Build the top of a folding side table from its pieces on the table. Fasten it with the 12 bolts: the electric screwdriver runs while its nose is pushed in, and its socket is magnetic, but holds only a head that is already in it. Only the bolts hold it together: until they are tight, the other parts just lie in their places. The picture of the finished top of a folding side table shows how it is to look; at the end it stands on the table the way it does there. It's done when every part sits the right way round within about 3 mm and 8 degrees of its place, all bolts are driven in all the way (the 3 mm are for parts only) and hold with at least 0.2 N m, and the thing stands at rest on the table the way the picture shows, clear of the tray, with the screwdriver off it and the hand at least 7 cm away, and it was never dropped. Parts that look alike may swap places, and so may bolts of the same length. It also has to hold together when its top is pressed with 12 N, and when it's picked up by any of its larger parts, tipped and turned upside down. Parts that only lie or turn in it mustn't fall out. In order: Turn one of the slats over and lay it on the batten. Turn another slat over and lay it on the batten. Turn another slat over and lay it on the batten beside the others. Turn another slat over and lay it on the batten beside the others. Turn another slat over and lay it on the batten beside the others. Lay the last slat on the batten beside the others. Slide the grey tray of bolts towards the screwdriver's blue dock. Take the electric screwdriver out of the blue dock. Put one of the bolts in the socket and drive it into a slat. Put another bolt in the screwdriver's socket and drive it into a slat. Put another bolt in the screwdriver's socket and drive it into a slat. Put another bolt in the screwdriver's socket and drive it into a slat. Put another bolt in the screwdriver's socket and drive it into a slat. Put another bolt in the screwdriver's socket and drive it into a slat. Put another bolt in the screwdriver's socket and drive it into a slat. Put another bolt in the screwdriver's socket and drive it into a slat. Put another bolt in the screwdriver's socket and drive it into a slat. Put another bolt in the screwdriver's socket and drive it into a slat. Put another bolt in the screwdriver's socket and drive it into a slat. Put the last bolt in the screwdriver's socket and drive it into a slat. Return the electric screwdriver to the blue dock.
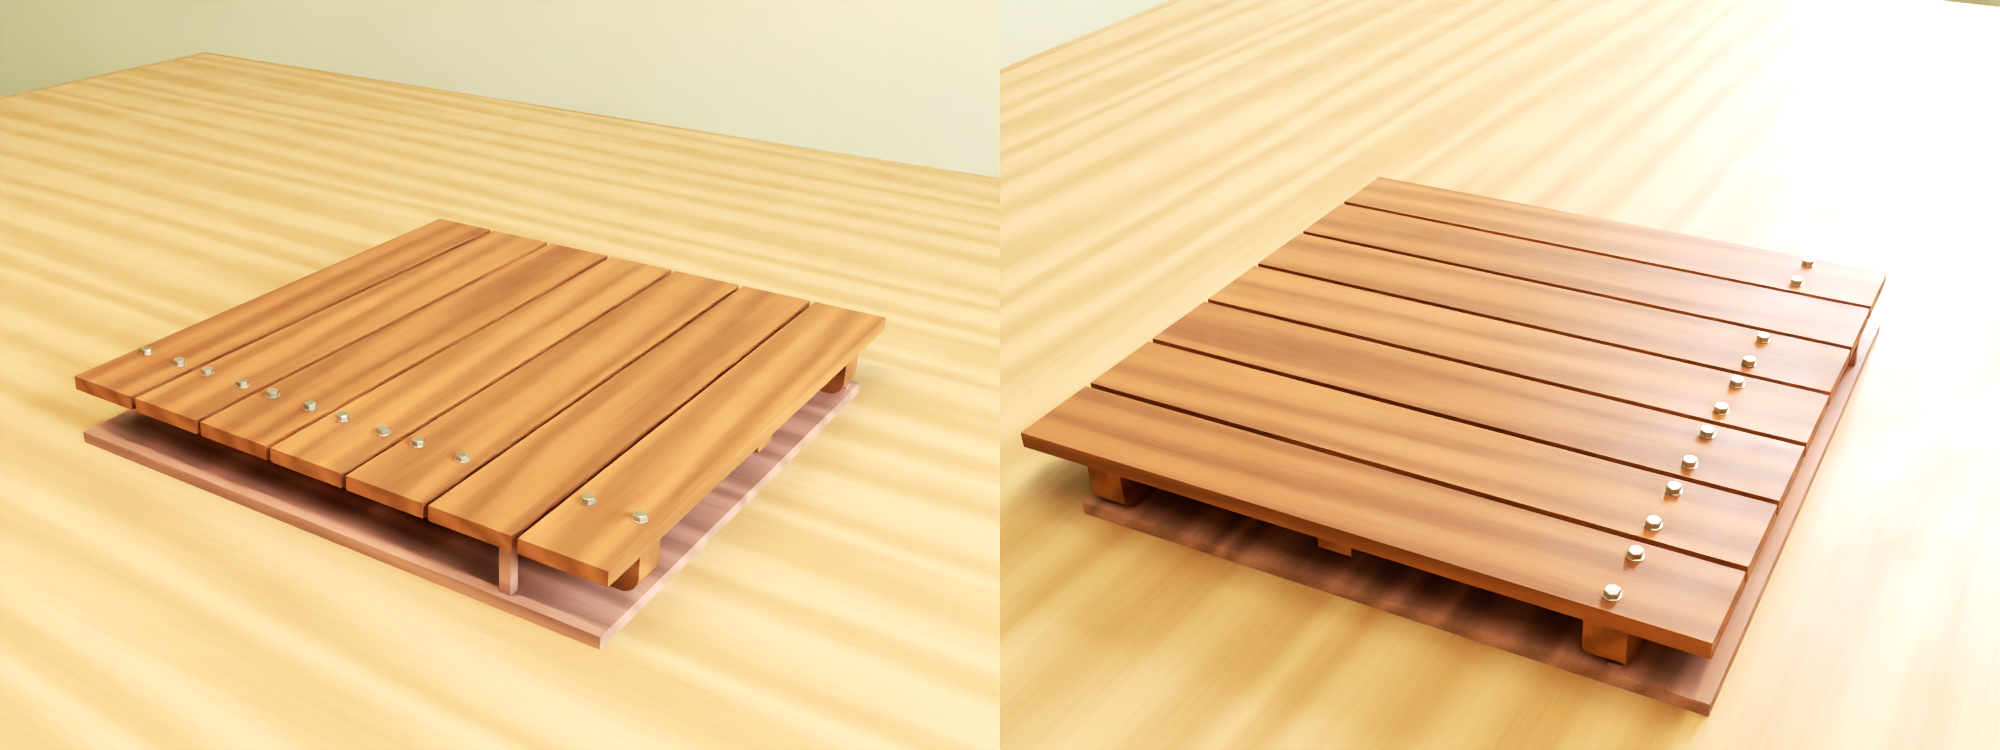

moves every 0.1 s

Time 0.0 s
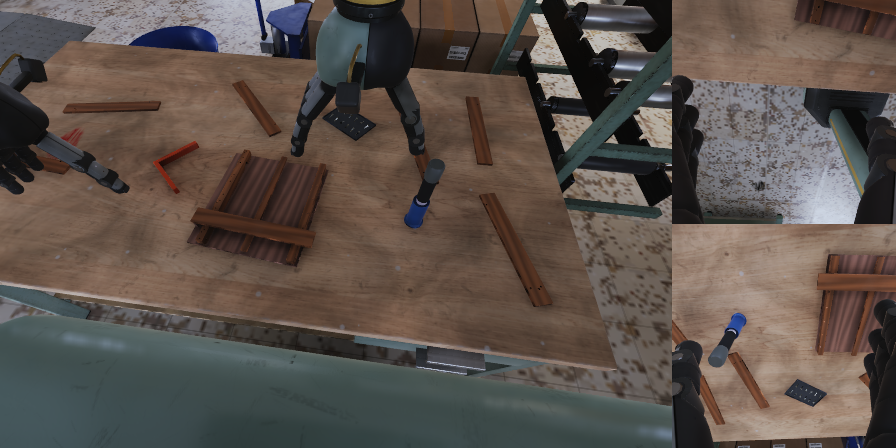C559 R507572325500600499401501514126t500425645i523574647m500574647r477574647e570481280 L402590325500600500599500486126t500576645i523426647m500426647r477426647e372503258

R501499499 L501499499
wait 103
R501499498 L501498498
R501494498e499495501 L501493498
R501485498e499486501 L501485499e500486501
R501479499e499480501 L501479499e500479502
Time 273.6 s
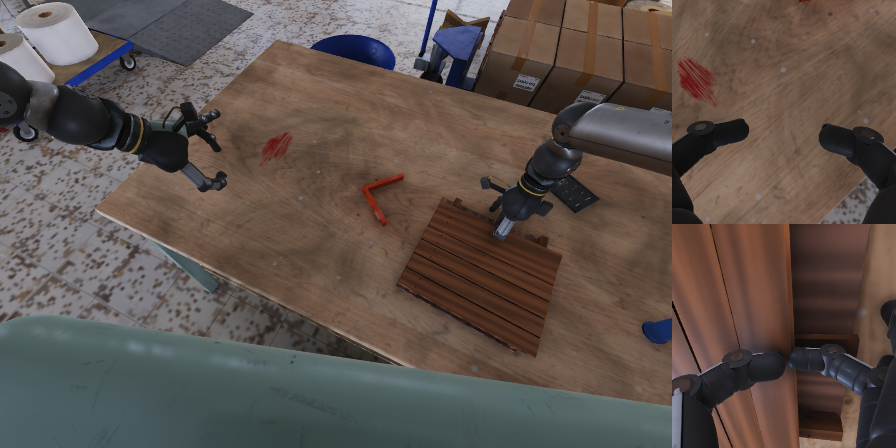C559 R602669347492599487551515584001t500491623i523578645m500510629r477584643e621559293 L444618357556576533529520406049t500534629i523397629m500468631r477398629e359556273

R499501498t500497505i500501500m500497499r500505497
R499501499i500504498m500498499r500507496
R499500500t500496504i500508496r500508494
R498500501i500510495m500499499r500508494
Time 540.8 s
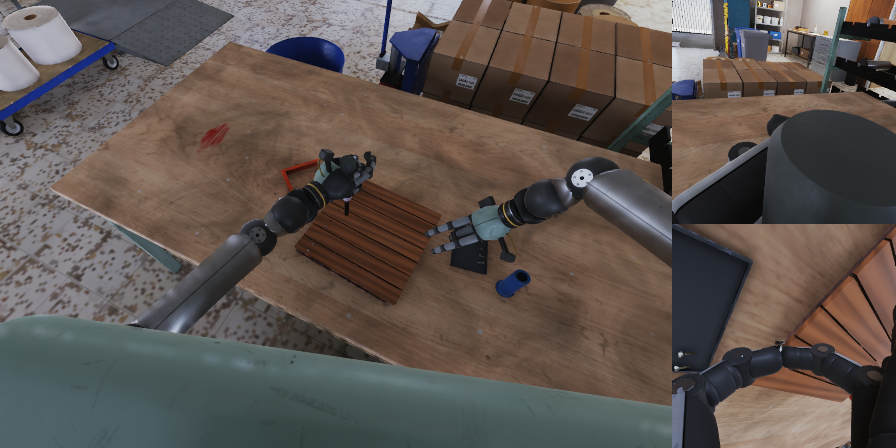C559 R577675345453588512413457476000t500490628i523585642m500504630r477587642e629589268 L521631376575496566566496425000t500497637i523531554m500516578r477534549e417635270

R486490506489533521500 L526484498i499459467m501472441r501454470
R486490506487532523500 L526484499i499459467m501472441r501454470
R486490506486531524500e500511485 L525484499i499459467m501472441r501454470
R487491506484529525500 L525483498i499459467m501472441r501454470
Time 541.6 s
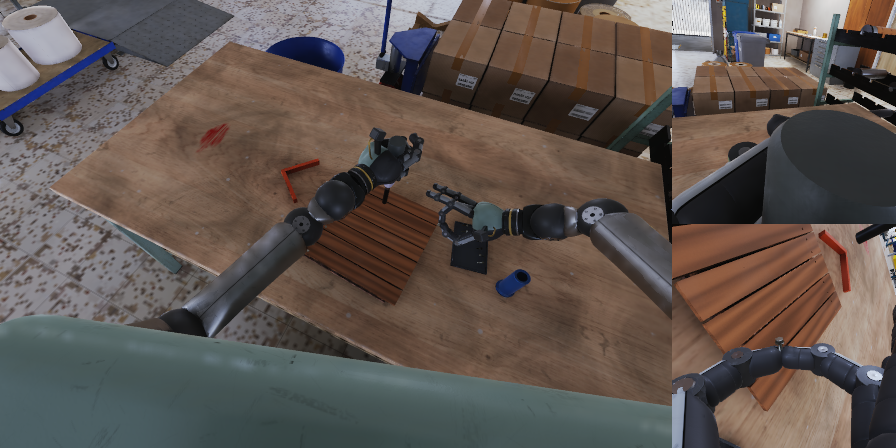C559 R565666352421551534481426565000t500490628i523585642m500504630r477587642e627602256 L544618376574496567567497426000t500497637i523531554m500516578r477534549e435636276

R484490506477519530500 L522485499i499459467m501472441r501454470
R484490506477516530500 L519487499i499459467m501472441r501454470
R485490506477514530500 L517488498i499459467m501472441r501454470
R485491506477511530500m500496498 L515489498i499459467m501472441r501454470
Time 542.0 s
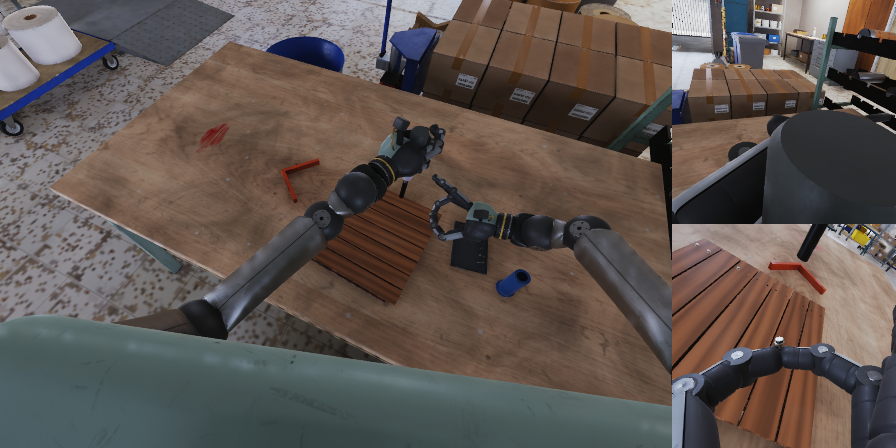C559 R559661356413526542528456585000t500490628i523585642m500504630r477586642e620612254 L553612376574496567567497426000t500497637i523531554m500516578r477534549e442635280

R484492506478509529500 L514491498i499459467m501472441r501454470
R484493507481506525500 L512493499i499459467m501472441r501454470
R483495507485503519500 L508497499i499459467m501472441r501454470
R481496508492502511500 L503502499i499459467m501472441r501454470
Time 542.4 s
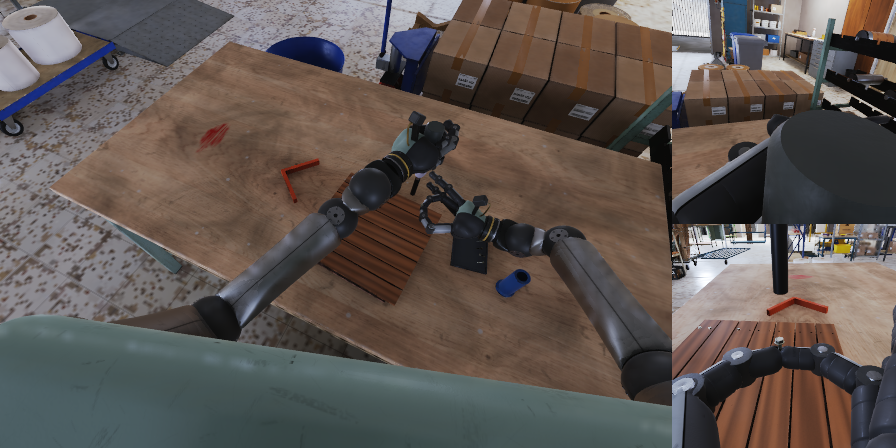C559 R553658359411507546545493589000t500490628i523585642m500504630r477587642e611619256 L559610376574496567567497426000t500497637i523531554m500516578r477534549e447634281

R482498507 L500504499i499459467m501472441r501454470
R487499504 L499503498i499459467m501472441r501454470
R492499502500500500500 L499501498i499459467m501472441r501454470
Li499459467m501472441r501454470
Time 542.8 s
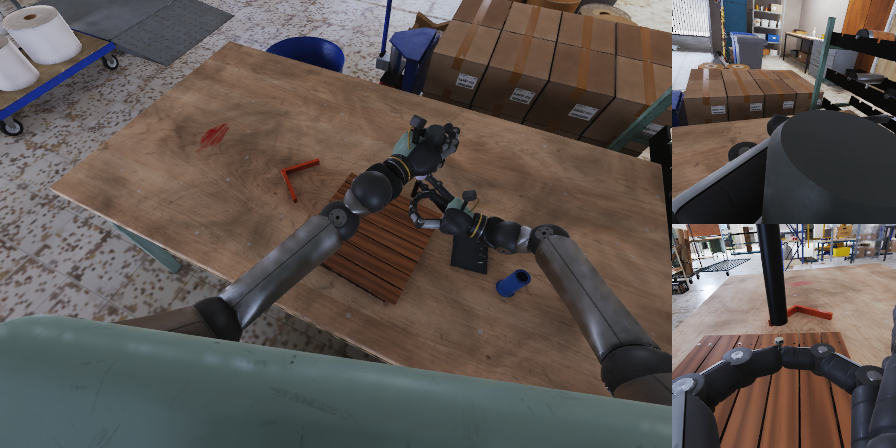C559 R547658362411503546546500589000t500490628i523585642m500504630r477587642e607621258 L560612375574496567567497426000t500497637i523531554m500516578r477534549e448635280

Li499459467m501472441r501454470
Li499459467m501472441r501454470
Li499459467m501472441r501454470
Li499459467m501472441r501454470
Li499459467m501472441r501454470
Rt500504497 Li499459467m501472441r501454470
Li499459467m501472441r501454470
Li499459467m501472441r501454470
Li499459467m501472441r501454470
Li499459467m501472441r501454470
Li499459467m501472441r501454470
Li499459467m501472441r501454470
Li499459467m501472441r501454470
Li499459467m501472441r501454470
Li499459467m501472441r501454470
Li499459467m501472441r501454470
Li499459467m501472441r501454470
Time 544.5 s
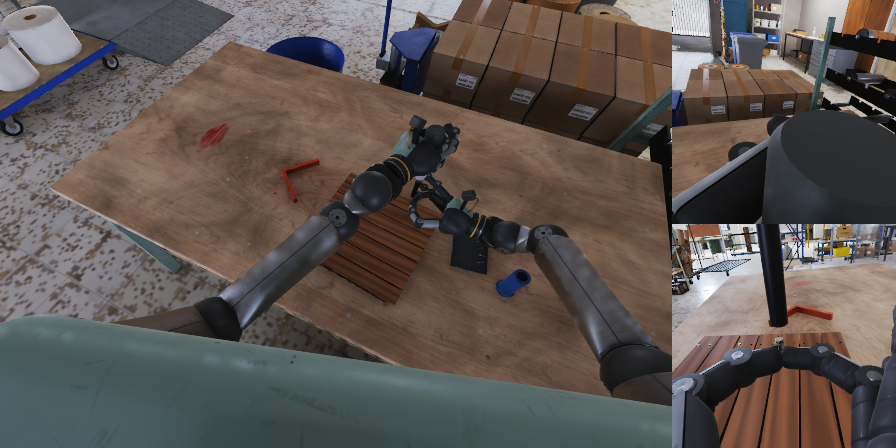C559 R547658362411503546546500589000t500490628i523585642m500504630r477586642e607621258 L559612375574496567567497426000t500497637i523531554m500516578r477534549e448635280

L500501498500502500500i499459467m501472441r501454470
L500504496500505500500i499459467m501472441r501454470
L500506496499506501500i499459467m501472441r501454470
L501505497499506501500i499459467m501472441r501454470
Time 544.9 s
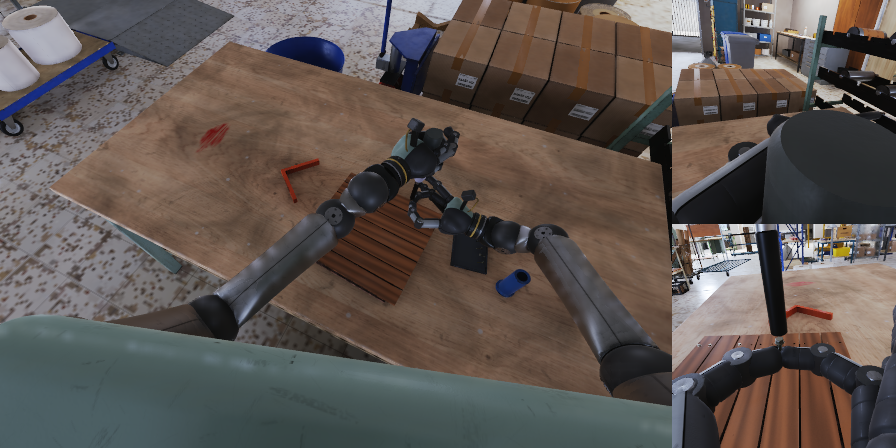C559 R547658362411503546546500589000t500490628i523585642m500504630r477586642e607621258 L560614375578496563563497422000t500497637i523531554m500516578r477534549e446634282

L501504498i499459467m501472441r501454470
L499504498i499459467m501472441r501454470
R499498499 L500502497500501500500i499459467m501472441r501454470
L500500497i499459467m501472441r501454470
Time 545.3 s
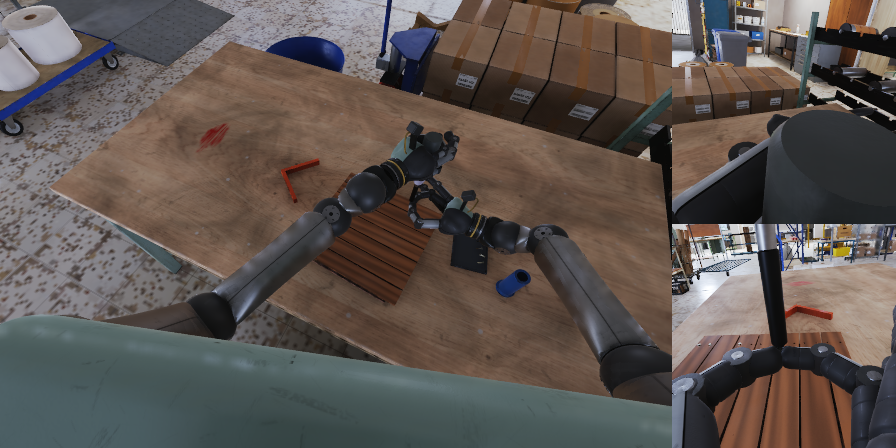C559 R547658362411503546546500589000t500490628i523585642m500504630r477586642e607621258 L561616374580496560560497420000t500497637i523531554m500516578r477534549e445634282

Rt500503497i500501499m500497499r500501499 L500499498i499459467m501472441r501454470
Ri500502498r500502498 L500499500i499459467m501472441r501454470
Ri500503498 L498499501i499459467m501472441r501454470
Rt500504497i500499500r500499500 L496498501i499459467m501472441r501454470
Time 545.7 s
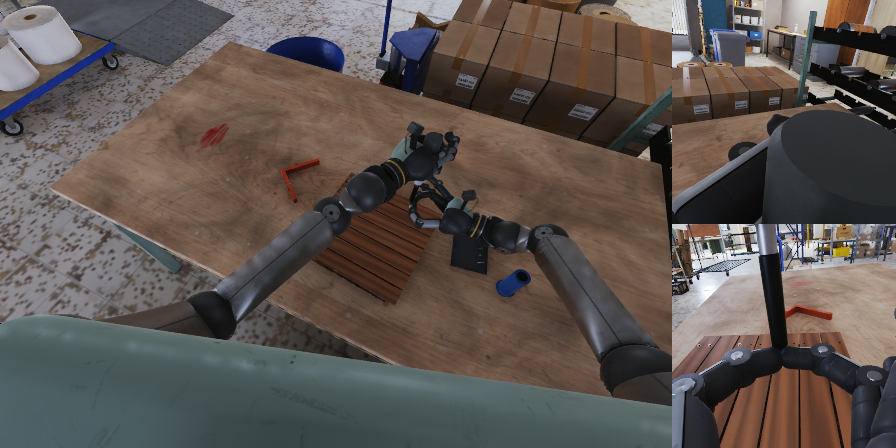C559 R547658362411503546546500589000t500490628i523586641m500504630r477587640e607621258 L561616374580496560560497420000t500497637i523531554m500516578r477534549e445634283

Ri500496502r500495503 Li499459467m501472441r501454470
Rr500493504 L498499498i499459467m501472441r501454470
Ri500495502r500494503 L500499497i499459467m501472441r501454470
Ri500496502 L502499498i499459467m501472441r501454470
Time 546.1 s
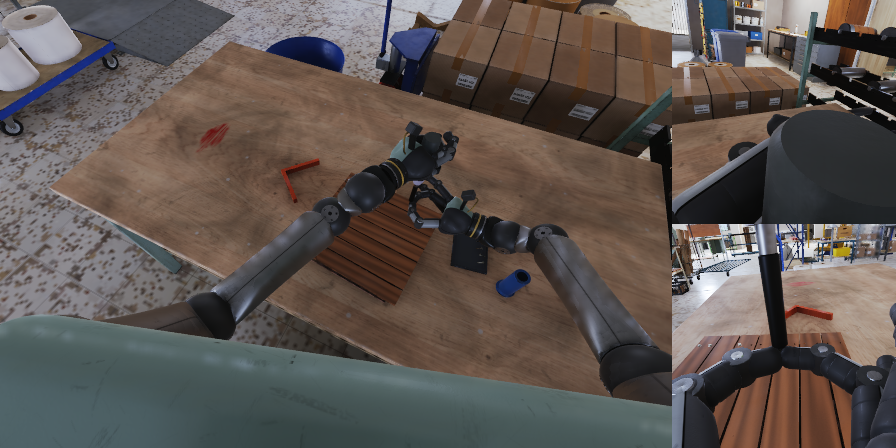C559 R547658362411503546546500589000t500490628i523582643m500504630r477582644e607621258 L561616374580496560560497420000t500497637i523531554m500516578r477534549e445634282

Ri500496502r500497501 Li499459467m501472441r501454470
Rr500497501 L499500500i499459467m501472441r501454470
L498501500i499459467m501472441r501454470
Li499459467m501472441r501454470
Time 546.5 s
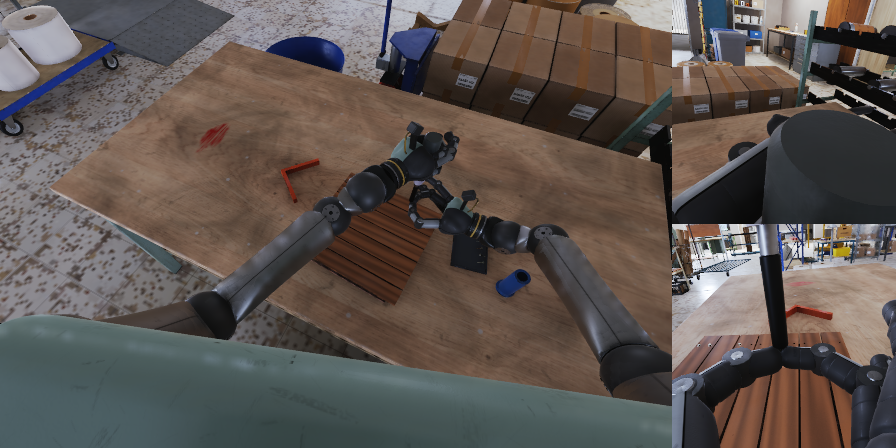C559 R547658362411503546546500589000t500490628i523578645m500505631r477578645e607621258 L561617374580496560560497420000t500497637i523531554m500516578r477534549e445634283

Ri500499500m500496498 Li499459467m501472441r501454470
Li499459467m501472441r501454470
Li499459467m501472441r501454470
Li499459467m501472441r501454470
Li499459467m501472441r501454470
Li499459467m501472441r501454470
Rm500495497 Li499459467m501472441r501454470
Li499459467m501472441r501454470
Li499459467m501472441r501454470
Li499459467m501472441r501454470
Li499459467m501472441r501454470
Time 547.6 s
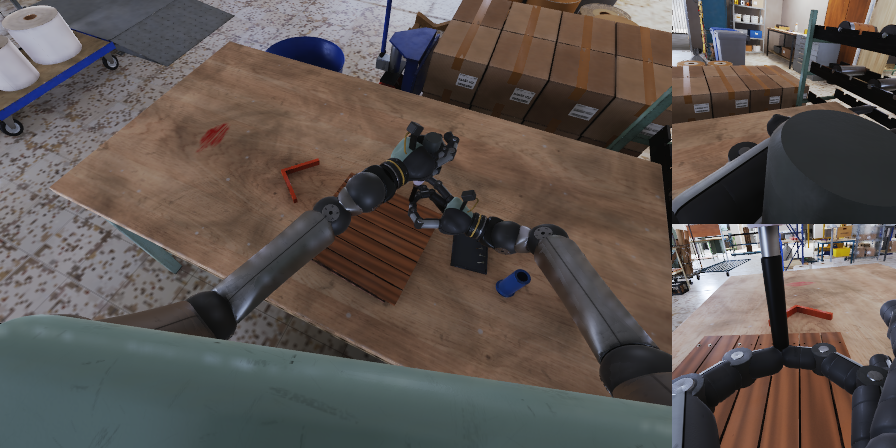C559 R547658362411503546546500589000t500491628i523577645m500505631r477578645e607621258 L561617374580497560560497420000t500497637i523531554m500516578r477534549e445634283

Li499459467m501472441r501454470
Rt500503498 Li499459467m501472441r501454470
Li499459467m501472441r501454470
Li499459467m501472441r501454470
Li499459467m501472441r501454470
Li499459467m501472441r501454470
Li499459467m501472441r501454470
Li499459467m501472441r501454470
Li499459467m501472441r501454470
Li499459467m501472441r501454470
Rt500502499m500496498 Li499459467m501472441r501454470
Rt500501499m500499499 Li499459467m501472441r501454470
Rt500499500m500501500 Li499459467m501472441r501454470
Li499459467m501472441r501454470
Rt500498500m500502500 Li499459467m501472441r501454470
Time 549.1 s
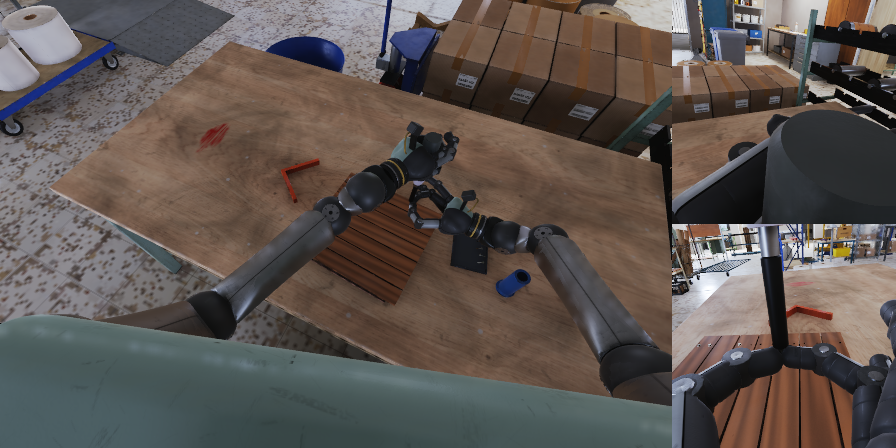C559 R547658362411503546546500589000t500490628i523577645m500506631r477578645e607621258 L561617374580497560560497420000t500497637i523531554m500516578r477534549e445634283

Li499459467m501472441r501454470
Rt500496500m500504500 Li499459467m501472441r501454470
Rt500491501i500508496m500508500r500508496 Li499459467m501472441r501454470
Rt500490501i500514492m500508500r500514492 Li499459467m501472441r501454470
Rt500490502i500514492r500514492 Li499459467m501472441r501454470
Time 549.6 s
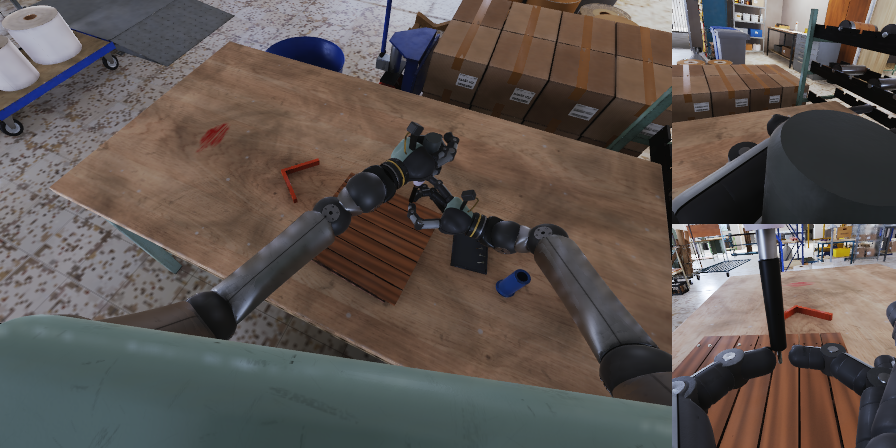C559 R547657362411503546546500589011t500483628i523583642m500512631r477584642e607621258 L561617374580497560560497420000t500497637i523531554m500516578r477534549e445634283

Rt500496501i500516490r500513492 Li499459467m501472441r501454470
R499501498t500501501i500512492r500510493 Li499459467m501472441r501454470
R500500498t500504500i500509493r500509494 L499496499i499459467m501472441r501454470
R503500496i500505496r500507494 L499492499i499459467m501472441r501454470
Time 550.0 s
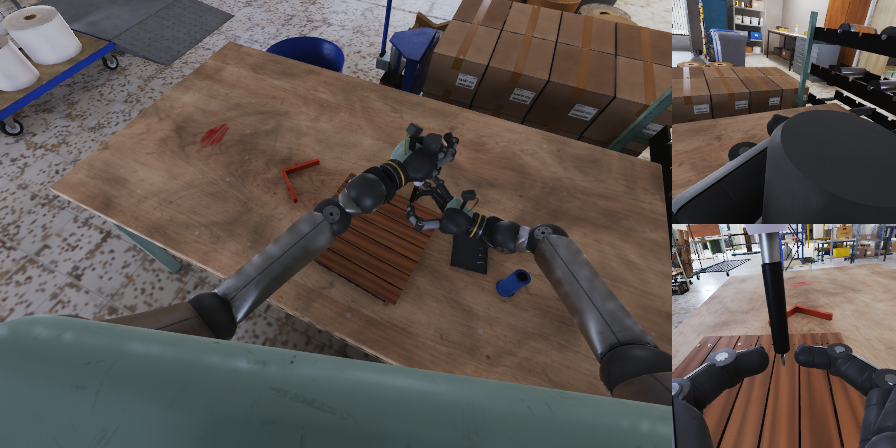C559 R547658362411503546546500589017t500481629i523599632m500515631r477598633e607621258 L561617374580496560560497420000t500497637i523531554m500516578r477534549e445634282

R509499494501500499500 L496489499i499459467m501472441r501454470
R518499490503499496500 L487493500i499459467m501472441r501454470e490499503
R525500488506499492500t500501500m500499500 L476501502500499501500i499459467m501472441r501454470
R523502491514498482500 L464510503500498501500i499459467m501472441r501454470
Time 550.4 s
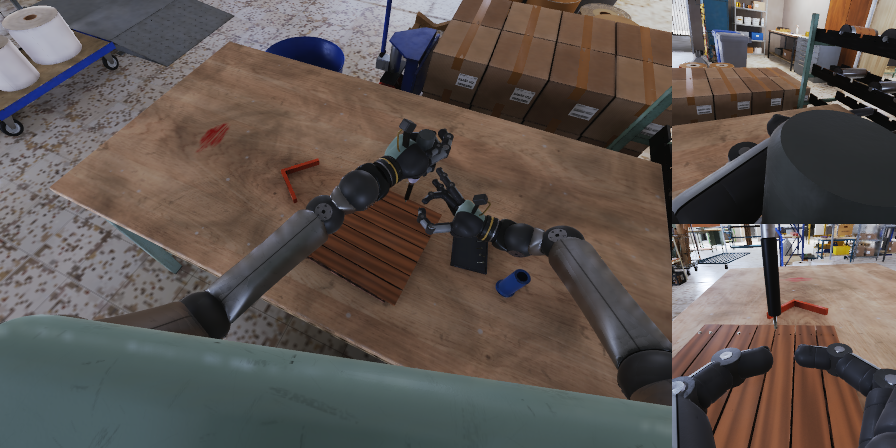C559 R555658359411506546546493589014t500483629i523603629m500515631r477602629e612619255 L556615375580496560560497420000t500497637i523531554m500516578r477534549e441634282

R518504496522496472500 L457516503499498500500i499459467m501472441r501454470e469502491
R515504500526493468500t500501500 L453519504499498500500i499459467m501472441r501454470
R514505501525490468500 L453519505500497500500i499459467m501472441r501454470
R514505501525488468500t500501500 L453520505i499459467m501472441r501454470
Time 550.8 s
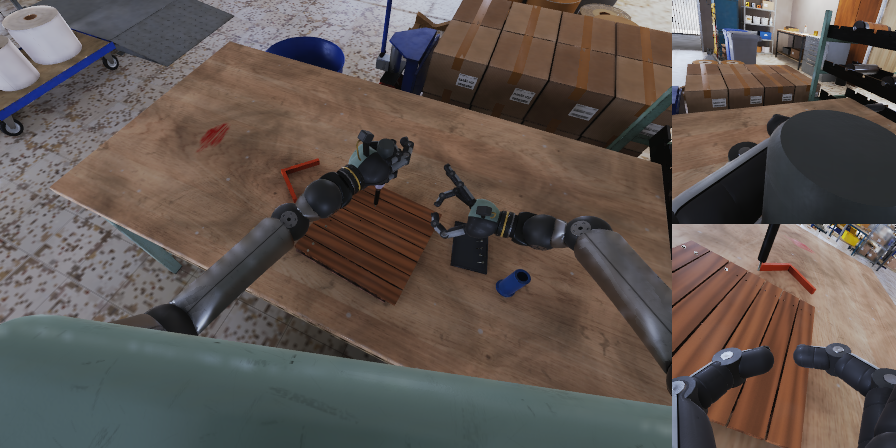C559 R563661358415530544523446581013t500484629i523602629m500514631r477602629e621610255 L536624377577496563563497423000t500497637i523531554m500516578r477534549e427635277

R513505500524486468500t500501500m500499500 L453520505500498500500i499459467m501472441r501454470e469495491
R513505501523483468500t500502499m500497498r500499501 L453519505500498501500i499459467m501472441r501454470
R512505501522481469500t500501500m500499500r500501500 L457518504500498501500i499459467m501472441r501454470
R512505501521479470500t500502499m500497499r500499501 L463519504499498500500i499459467m501472441r501454470
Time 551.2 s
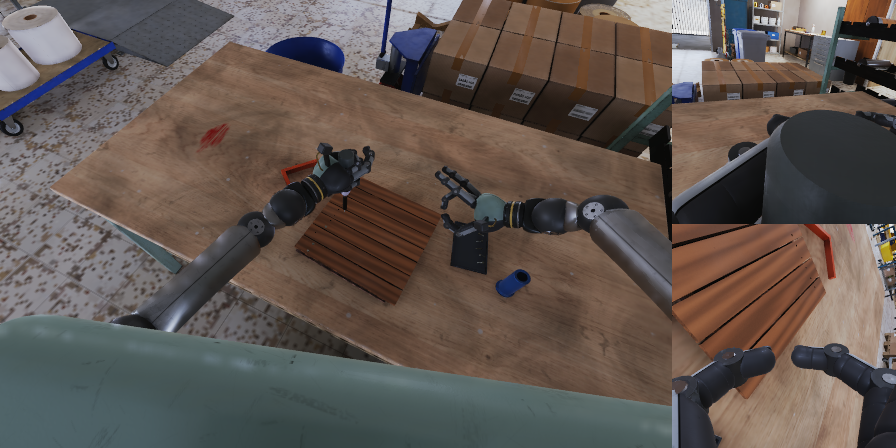C559 R568664359423551540480422560011t500485629i523602629m500513630r477602629e627600258 L519632379576496565565497424000t500497637i523531554m500516578r477534549e415633272

R513505500520477470500t500501500m500500501r500501500 L471519503499498500500i499459467m501472441r501454470
R513505501518475471500 L483518501i499459467m501472441r501454470
R513505501516473472500 L493518500i499459467m501472441r501454470
R513505502515471473500 L498514500i499459467m501472441r501454470
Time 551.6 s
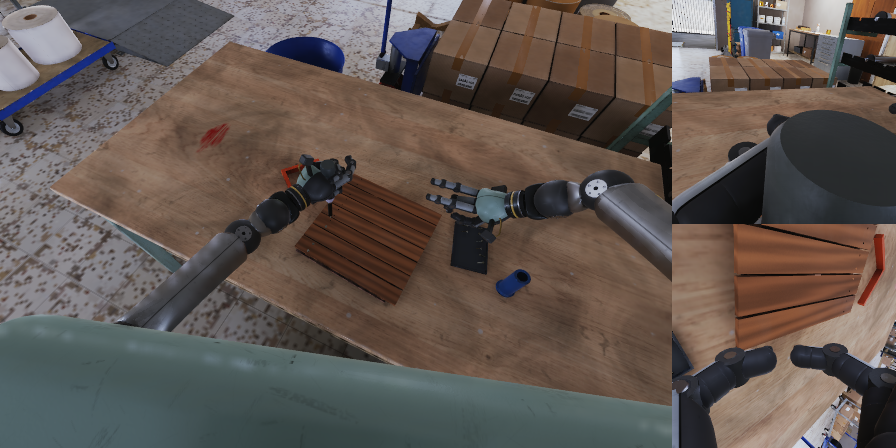C559 R575668359440573531427433515009t500485629i523602629m500512631r477603629e629592265 L509641381574496567567497425000t500497637i523531554m500516578r477534549e412633270

R513506502514469473500t500501500m500499500 L500508499i499459467m501472441r501454470
R512506501511468474500 L500503499i499459467m501472441r501454470
R511505500509467476500 L499502499i499459467m501472441r501454470
R512505501508465476500t500501500 L499501499i499459467m501472441r501454470
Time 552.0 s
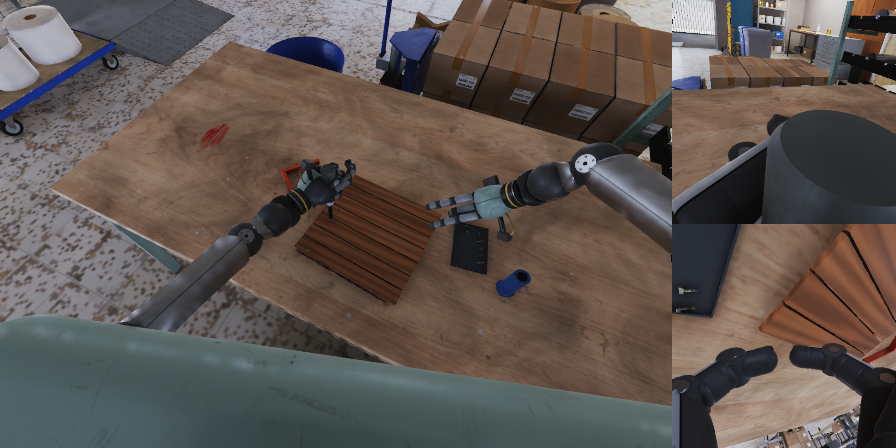C559 R581671360458588521412467465008t500486629i523602629m500512631r477603629e627586275 L509644381574496567567497426000t500497637i523531554m500516578r477534549e413633269

R513507501506464477500t500501500 L500501499i499459467m501472441r501454470
R512507502503463478500 L501500500i499459467m501472441r501454470
R512507502501462479500 L501500501i499459467m501472441r501454470
R511506502499464481500 L499499500i499459467m501472441r501454470
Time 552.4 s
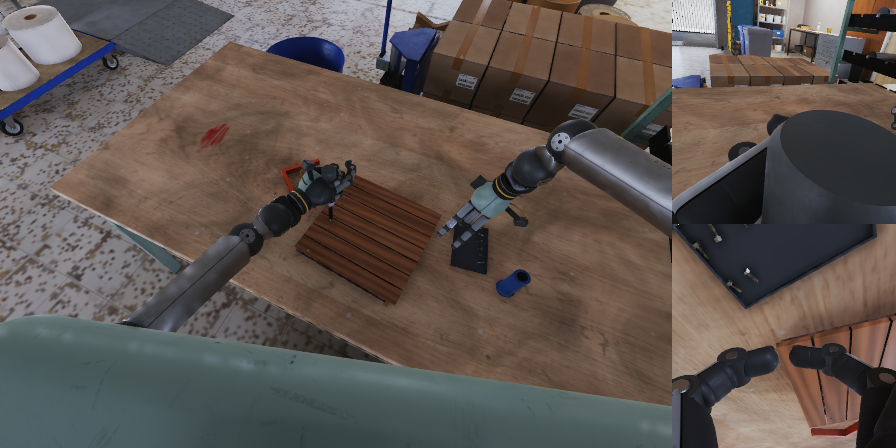C559 R587675361480598510439495421007t500487629i523602629m500511631r477603629e621581287 L509645381574496567567497426000t500497637i523531554m500516578r477534549e413633270

R511507501497465483500t500501500m500499500 L496498498i499459467m501472441r501454470
R509514500497471487500t500502499m500497498r500498502 L498498496i499459467m501472441r501454470
R506521499497480491500t500501500m500499500r500499500 L502499496i499459467m501472441r501454470
R503524499498489495500 L503499500i499459467m501472441r501454470
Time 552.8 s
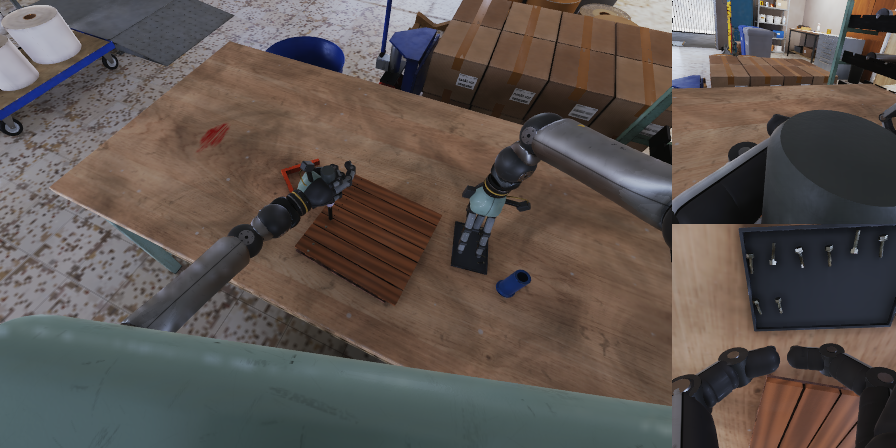C559 R592682361498600500478500402004t500488629i523602629m500510630r477603629e612580296 L509645380574496567567497426000t500497637i523531554m500516578r477534549e413633269

R501520499 L500498503i499459467m501472441r501454470
R500515498r500504496 L497498500i499459467m501472441r501454470
R500508499r500504496 L497498496i499459467m501472441r501454470
R499503499r500504496 L500498496i499459467m501472441r501454470
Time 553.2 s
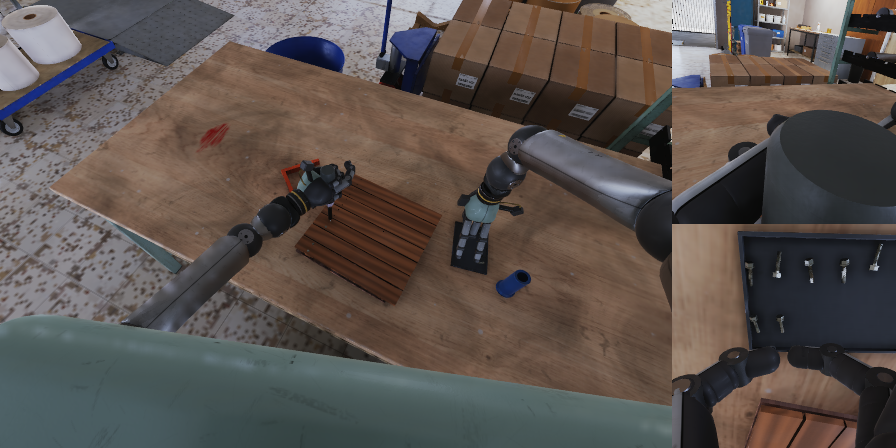C559 R593689361499600500481500402005t500488629i523602629m500510631r477599632e608583297 L509645380574496567567496426000t500497637i523531554m500516578r477534549e413633269

Rr500504496 L503498499i499459467m501472441r501454470
Rr500504496 L502500500i499459467m501472441r501454470
Rr500504496 L499500500i499459467m501472441r501454470
Li499459467m501472441r501454470
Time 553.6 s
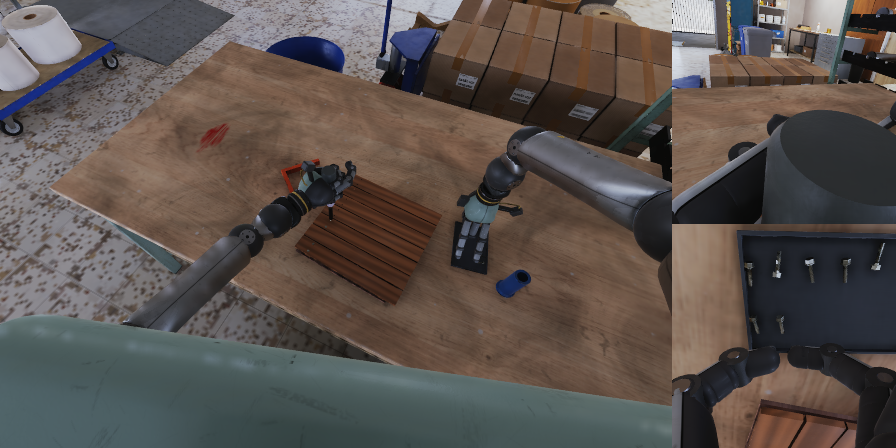C559 R593689361499600500481500402005t500488629i523602629m500510631r477599633e608583297 L509645381574496567567497426000t500497637i523531554m500516578r477534549e413633269

L499499499i499459467m501472441r501454470
Li499459467m501472441r501454470
Rr500504496 Li499459467m501472441r501454470
Li499459467m501472441r501454470
Li499459467m501472441r501454470
Li499459467m501472441r501454470
Rr500504496 Li499459467m501472441r501454470
Li499459467m501472441r501454470
Li499459467m501472441r501454470
Li499459467m501472441r501454470
Rr500504496 Li499459467m501472441r501454470
Li499459467m501472441r501454470
Li499459467m501472441r501454470
Li499459467m501472441r501454470
Rr500504496 Li499459467m501472441r501454470
Li499459467m501472441r501454470
Li499459467m501472441r501454470
Li499459467m501472441r501454470
Li499459467m501472441r501454470
Rr500504496 Li499459467m501472441r501454470
Li499459467m501472441r501454470
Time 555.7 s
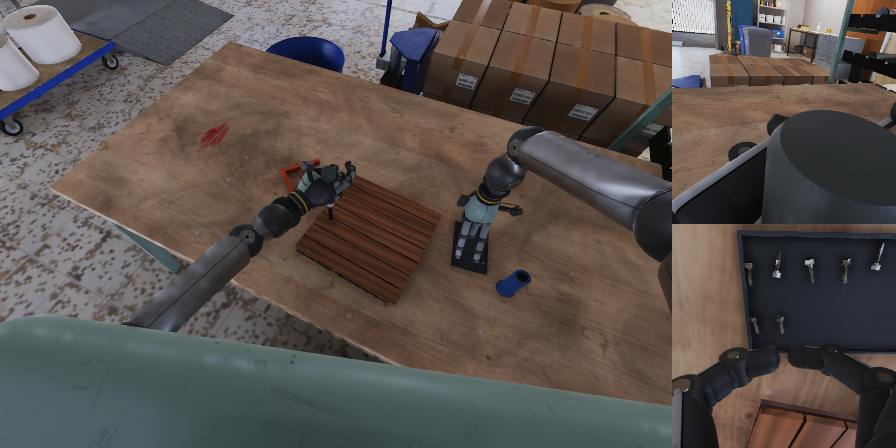C559 R593689361499600500481500402005t500488629i523602629m500510631r477597634e608583297 L509646381574496567567497426000t500497637i523531554m500516578r477534549e413633269

Li499459467m501472441r501454470
Li499459467m501472441r501454470
Rr500504497 L499502499i499459467m501472441r501454470
L499505499i499459467m501472441r501454470
L500508499i499459467m501472441r501454470
